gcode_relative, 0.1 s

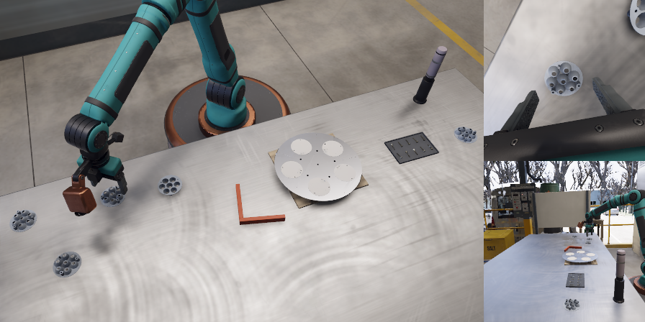R 687 -312 56, 1 0 -100, 28 96 0, 86. Base. Camera 1384 87 1046, -63 -1 -78, -2 100 0

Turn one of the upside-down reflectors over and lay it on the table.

G91 G1 X0.6 Y-0.1 Z-9.6
